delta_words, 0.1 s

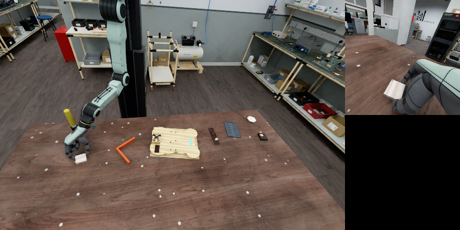R -455 812 493, 17 91 -37, -87 -4 -50, 33, tips 21 18 149, 20 89 150, 8 52 83, -14 50 73. Base. Camera 1592, 6 68 73, 100 -9 0

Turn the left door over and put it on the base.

R down 1 tipaway 0 open 13t499490500i500509500m500500504r500499503 B500500500
